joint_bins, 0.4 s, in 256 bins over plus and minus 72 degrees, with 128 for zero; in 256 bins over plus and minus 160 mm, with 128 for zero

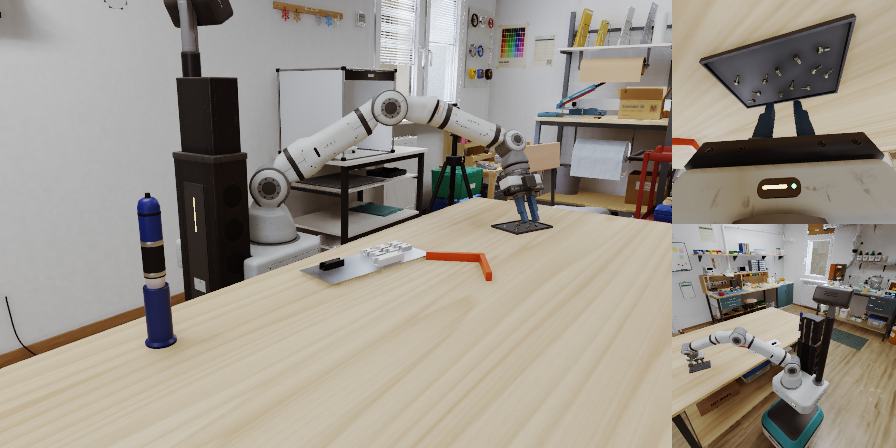R joints 49 52 61 -32 62 -94, 460 -618 795, -26 -42 -87, 86 -51 0, 26. Torso joints 306. Base. Camera -979 -1077 1147, 75 61 -25, 63 -78 0

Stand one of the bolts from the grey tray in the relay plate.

128 128 128 127 128 128 60 128 128 128 128
